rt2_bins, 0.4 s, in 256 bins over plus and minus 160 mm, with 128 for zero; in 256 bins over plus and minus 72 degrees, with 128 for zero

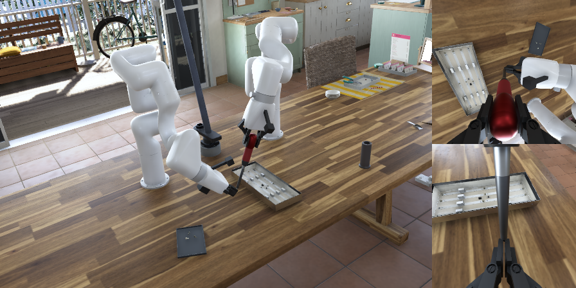R 433 -184 83, 18 69 -70, 97 -26 0, 2. L 456 -91 269, -8 -32 -94, -23 -91 33, 35. Camera 1476 -857 920, -76 46 -46, 55 83 -8

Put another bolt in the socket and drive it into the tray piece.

0 128 128 128 128 128 128 250 127 128 128 142 148 197 255
